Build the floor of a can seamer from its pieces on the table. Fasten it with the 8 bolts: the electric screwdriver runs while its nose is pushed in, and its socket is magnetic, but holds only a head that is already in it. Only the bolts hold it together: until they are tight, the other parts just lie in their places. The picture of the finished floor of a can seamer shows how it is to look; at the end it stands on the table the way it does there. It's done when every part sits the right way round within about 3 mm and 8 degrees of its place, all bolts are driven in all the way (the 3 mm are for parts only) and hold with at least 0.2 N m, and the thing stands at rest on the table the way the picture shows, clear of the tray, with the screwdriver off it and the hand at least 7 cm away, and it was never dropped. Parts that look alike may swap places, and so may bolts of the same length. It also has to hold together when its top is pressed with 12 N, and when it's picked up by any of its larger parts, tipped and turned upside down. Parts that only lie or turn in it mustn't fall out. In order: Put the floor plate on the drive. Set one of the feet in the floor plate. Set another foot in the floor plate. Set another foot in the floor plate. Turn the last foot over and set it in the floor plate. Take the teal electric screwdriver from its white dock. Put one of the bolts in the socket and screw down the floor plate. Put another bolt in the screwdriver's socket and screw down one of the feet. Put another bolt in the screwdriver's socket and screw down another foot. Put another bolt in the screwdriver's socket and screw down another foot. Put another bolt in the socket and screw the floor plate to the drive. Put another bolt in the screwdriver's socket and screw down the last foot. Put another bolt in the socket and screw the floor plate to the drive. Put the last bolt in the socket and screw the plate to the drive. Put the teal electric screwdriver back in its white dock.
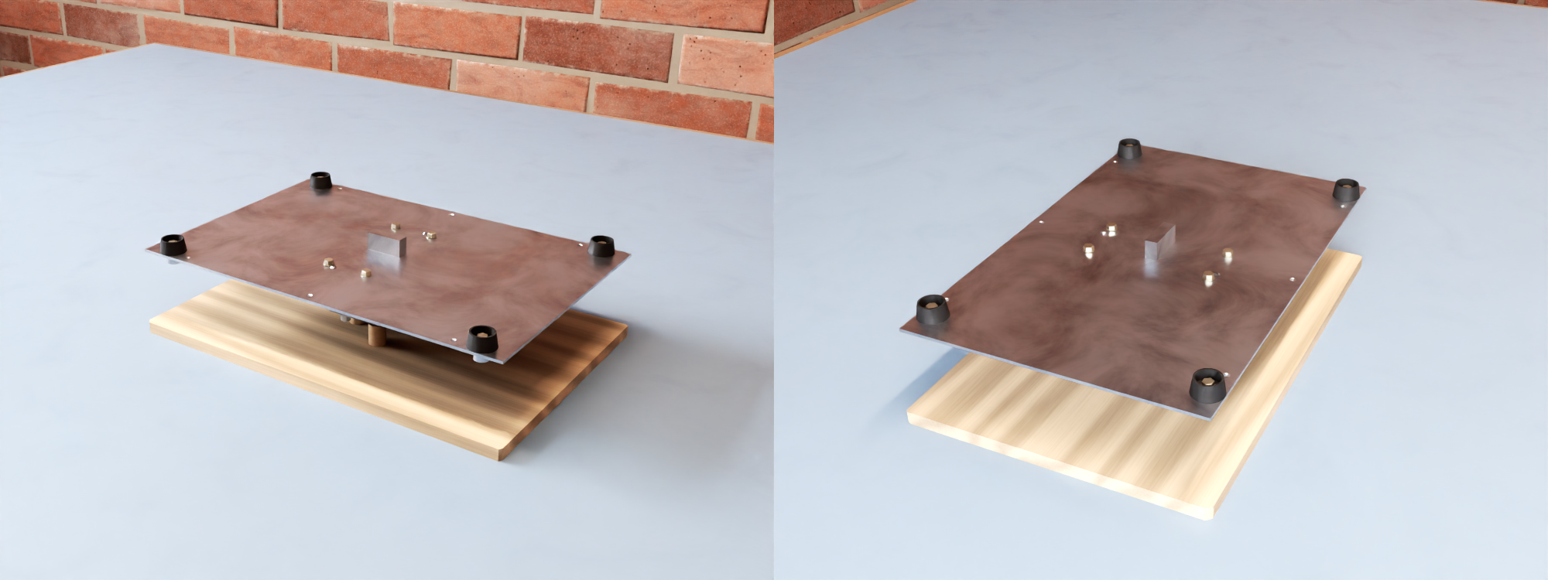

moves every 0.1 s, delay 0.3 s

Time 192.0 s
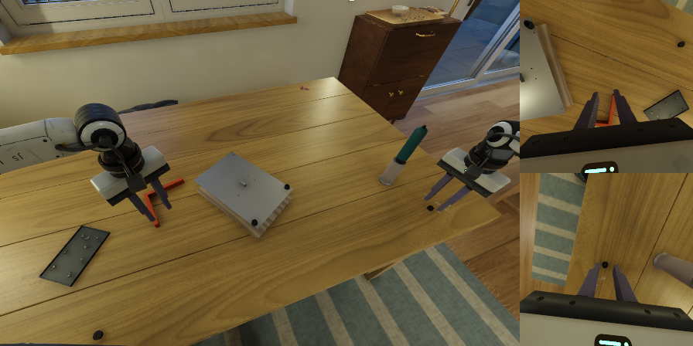C550 R632647338499600500453500588032e616549271 L432627319500600500433500426036e374551272

R501508500
R500508500
R500505500
hold
hold
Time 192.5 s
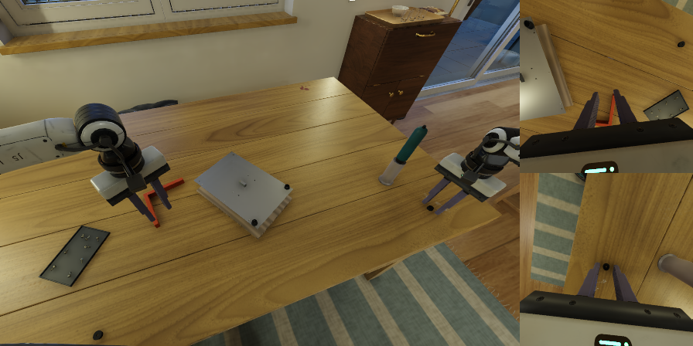C550 R633652337499600500453500588032e615552272 L432627319500600500433500426036e374551272

hold
R500500500500500500497
hold
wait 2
R500500500500500500497
hold
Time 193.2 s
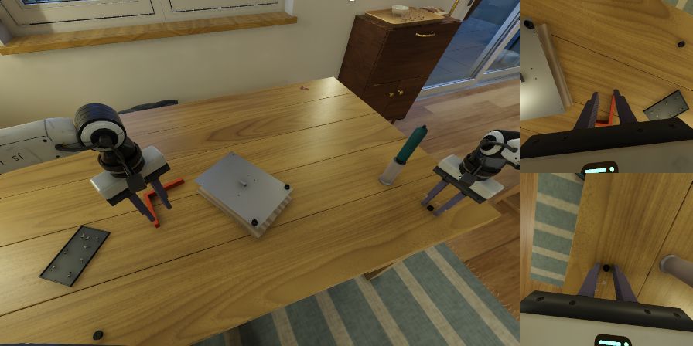C550 R633653338499600500453500588032e615552272 L432627319500600500433500426036e374551272

R500500500500500500497
hold
R500500500500500500497
hold
R500500500500500500497
